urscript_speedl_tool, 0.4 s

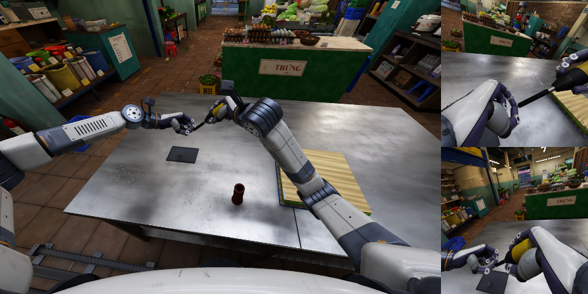R -29 312 428, -71 66 25, 23 -12 97, 27, tips 15 24 124, 23 65 125, 5 66 125, -10 43 56, -22 42 51. L -113 413 457, 76 59 -27, -31 -3 -95, 0, tips 18 -41 106, 19 -53 108, 7 -44 65, -10 -42 57, -21 -41 52. Base. Head 0 48. Camera 599, 0 74 67, 100 0 0

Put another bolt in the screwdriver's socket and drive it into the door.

speedl(in_tool([0.000, 0.000, 0.000, 0.00, 0.00, 0.00]), a=5) # right
rq_move(224) # right
set_thumb([0.000, 0.000, 0.000]) # right
set_index([0.000, 0.000, 0.000]) # right
set_middle([0.000, 0.000, 0.000]) # right
set_ring([0.000, 0.000, 0.000]) # right
set_little([0.000, 0.000, 0.000]) # right
speedl(in_tool([0.001, 0.005, 0.000, 0.00, 0.00, 0.00]), a=5) # left
rq_move(254) # left
set_thumb([0.000, 0.000, 0.000]) # left
set_index([0.000, 0.000, 0.000]) # left
set_middle([0.000, 0.000, 0.000]) # left
set_ring([0.000, 0.000, 0.000]) # left
set_little([0.000, 0.000, 0.000]) # left
set_base([0.000, 0.000, 0.000])
set_head([0.00, 0.00])
